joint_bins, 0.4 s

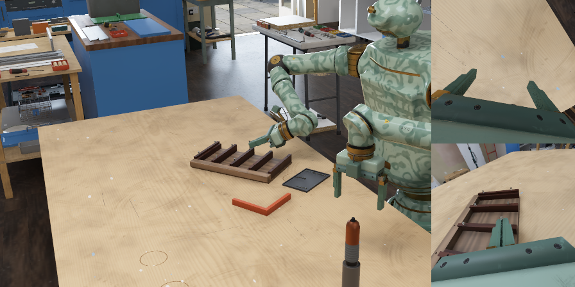R joints 98 49 -126 131 58 -135 1, 501 -319 821, 74 -52 -43, -57 -82 0, 2. L joints 97 67 -78 114 130 -118 -63, 471 329 902, 0 0 -100, -50 86 0, 110. Torso joints 216. Base. Camera 1199 1435 1598, -28 -88 -38, -94 32 -6

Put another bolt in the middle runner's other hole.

125 128 129 126 125 129 127 1 128 128 128 128 128 128 128 255 128 128 128 128
